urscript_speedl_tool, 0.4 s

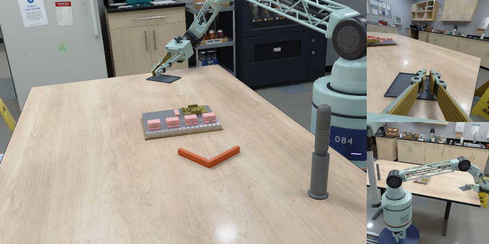R -164 512 1937, -57 34 -75, -79 0 61, 12. Base. Camera 550, -2 38 93, 100 6 0

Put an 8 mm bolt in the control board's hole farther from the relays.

speedl(in_tool([-0.012, 0.000, 0.004, -0.02, 0.00, 0.01]), a=5)
rq_move(238)
set_base([0.000, 0.000, 0.000])
